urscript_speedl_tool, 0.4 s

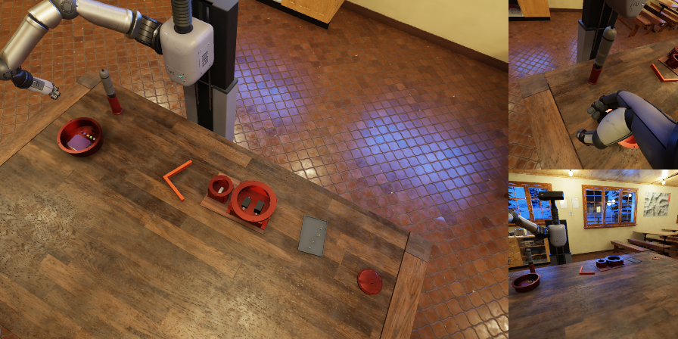R -707 989 912, -33 85 42, 94 35 2, 30, tips 13 18 104, 18 61 105, 3 61 105, -10 61 102. Base. Camera 1168, 9 85 52, 100 -10 0

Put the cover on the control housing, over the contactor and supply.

speedl(in_tool([-0.080, 0.073, 0.012, -0.46, -0.21, 0.49]), a=5)
rq_move(159)
set_thumb([0.000, 0.000, 0.000])
set_index([0.000, 0.000, 0.000])
set_middle([0.000, 0.000, 0.000])
set_ring([0.000, 0.000, 0.000])
set_base([0.000, 0.000, 0.000])
